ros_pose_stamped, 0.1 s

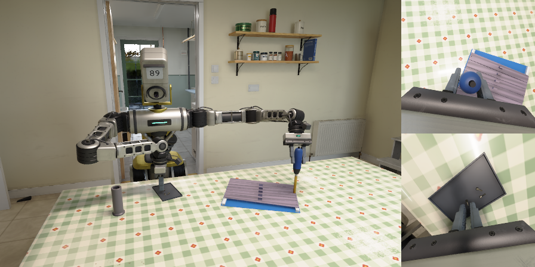R 269 -20 25, 0 0 -100, 99 -17 0, 11. L 474 552 171, 47 -18 -86, -36 -93 0, 34. Base. Camera 1322 -116 554, -93 25 -25, 26 96 0
right_pose: {position: {x: 0.2686, y: -0.0200, z: 0.0249}, orientation: {x: 0.765, y: 0.644, z: 0.000, w: 0.002}}
right_gripper: {position: 0.0109}
left_pose: {position: {x: 0.4737, y: 0.5524, z: 0.1713}, orientation: {x: 0.949, y: -0.176, z: 0.258, w: 0.048}}
left_gripper: {position: 0.0335}
base: {forward: 0.0000, left: 0.0000, turn_left: 0.000}

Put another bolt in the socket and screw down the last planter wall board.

right_pose: {position: {x: 0.2690, y: -0.0197, z: 0.0247}, orientation: {x: 0.765, y: 0.644, z: 0.000, w: 0.002}}
left_pose: {position: {x: 0.4743, y: 0.5530, z: 0.1671}, orientation: {x: 0.948, y: -0.177, z: 0.259, w: 0.047}}
left_gripper: {position: 0.0000}
